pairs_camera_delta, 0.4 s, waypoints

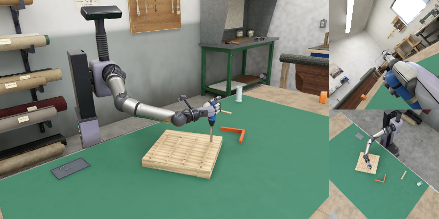R 240 -35 1203, 58 -45 68, 80 13 -59, 0, tips 58 79 66, 18 37 75, 4 31 71, -9 36 71. Base. Camera 654, -4 -93 -37

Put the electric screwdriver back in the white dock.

position x=+0 y=-12 z=-5 rotation rx=+0.3 ry=+0.1 rz=+0.3 grip=+1 thumb thumb_x=-4 thumb_y=+2 thumb_z=+2 index index_x=+0 index_y=-2 index_z=-7 middle middle_x=+0 middle_y=+1 middle_z=-7 ring ring_x=+0 ring_y=-1 ring_z=-6 | base forward=-1 left=+0 turn_left=+0.0
